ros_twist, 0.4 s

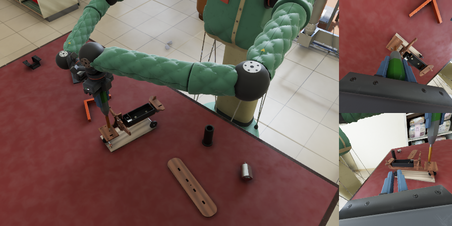R 691 -303 166, -20 97 -14, 98 21 2, 12. L 824 -118 256, 0 0 -100, -98 -21 0, 33. Camera 1254 583 1057, -51 -44 -74, -65 76 0

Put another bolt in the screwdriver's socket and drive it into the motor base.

right_twist: {linear: {x: 0.000, y: 0.000, z: 0.000}, angular: {x: 0.00, y: 0.00, z: 0.00}}
right_gripper: {position: 0.012}
left_twist: {linear: {x: 0.002, y: -0.004, z: -0.012}, angular: {x: 0.00, y: 0.00, z: 0.00}}
left_gripper: {position: 0.020}
